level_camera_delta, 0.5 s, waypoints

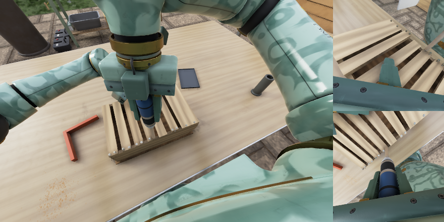R -41 226 138, -2 98 -21, 100 0 -10, 32. L -62 359 263, 74 57 -36, -44 0 -90, 0. Base. Head -24 57. Camera 455, 0 84 55, 100 0 0

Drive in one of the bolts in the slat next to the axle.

R500501501500501500490 L500504500500500501501 B500501500 E500500
